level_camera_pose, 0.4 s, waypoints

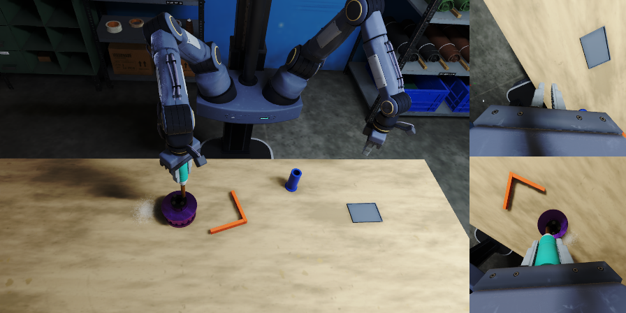R -95 768 554, 0 100 0, -66 0 -75, 35. L 556 835 749, 0 100 0, -45 0 -90, 14. Base. Camera 987, 6 77 63, 100 -8 0
R476692388500600500434500425035 L639709437500600500455500410014 B500500500

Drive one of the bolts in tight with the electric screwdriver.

R476693389500600500434500425000
